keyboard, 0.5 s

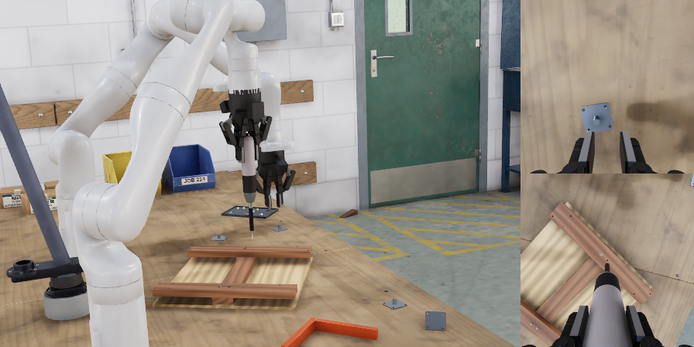R -46 309 1699, -1 100 1, 83 0 57, 32. L 11 493 1964, 2 100 -6, -94 0 -33, 22. Camera 584, -1 21 98, 100 5 0

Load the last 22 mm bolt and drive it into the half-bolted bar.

R> f10 x10 L> d9 f32 w7 i2 j1
